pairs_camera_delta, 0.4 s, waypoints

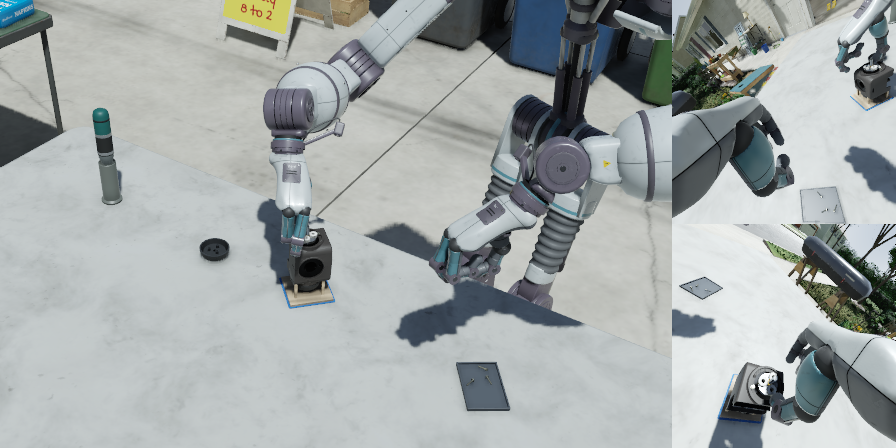R -78 29 1574, -5 80 60, 1 60 -80, 40, tips 24 17 145, 22 100 146, 8 54 92. L 218 93 1347, -5 80 60, 94 -17 31, 8, tips 24 -38 133, 26 -78 135, 9 -55 93. Base. Camera 1112, 5 -80 -60

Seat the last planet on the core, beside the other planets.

R: position x=+2 y=-13 z=+1 rotation rx=-0.4 ry=+5.5 rz=+4.1 grip=-1 thumb thumb_x=-1 thumb_y=+0 thumb_z=+0 index index_x=+0 index_y=+0 index_z=+0 middle middle_x=+0 middle_y=+0 middle_z=+0 | L: position x=+0 y=+0 z=+0 grip=-1 thumb thumb_x=+0 thumb_y=+0 thumb_z=+0 index index_x=+0 index_y=+0 index_z=+0 middle middle_x=+0 middle_y=+0 middle_z=+0 | base forward=+0 left=+0 turn_left=+0.0
